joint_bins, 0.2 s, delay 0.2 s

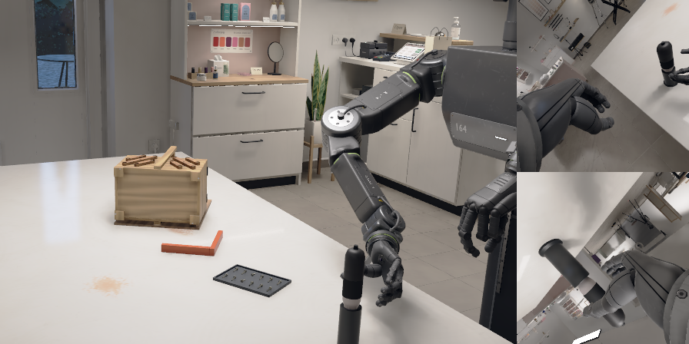R joints 67 6 -114 79 -42 -34 26, 551 164 118, 96 25 -10, -27 94 -23, 71, tips 13 -3 104, 18 81 105, 3 81 105, -10 81 102, -23 79 90. L joints 93 82 -93 107 79 -54 19, 517 385 272, 0 0 -100, -98 17 0, 16, tips 13 -25 104, 20 -54 105, 5 -54 106, -8 -34 55, -18 -33 49. Torso joints 750. Base. Camera 1261 1039 622, -47 -85 -26, -88 47 4

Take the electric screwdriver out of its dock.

126 119 136 104 108 143 147 225 128 128 128 128 128 128 128 128 128 128 128 128 128 128 128 129 128 129 128 129 127 128 50 128 128 128 128 128 128 128 128 128 128 128 128 128 128 128 126 128 128 128
